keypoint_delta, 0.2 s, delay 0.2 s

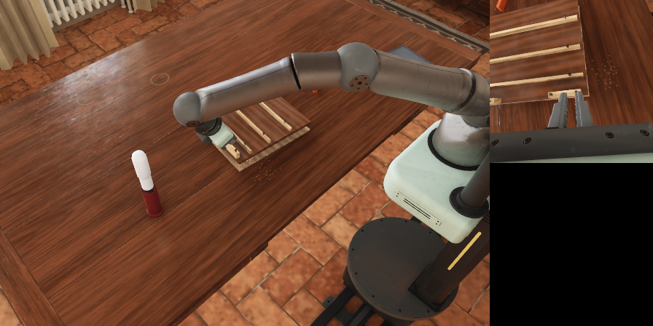R -44 828 769, 35 85 40, 59 13 -80, 11. Base. Camera 963, 0 77 63, 100 0 0

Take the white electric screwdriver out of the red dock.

R508458491 B500500500
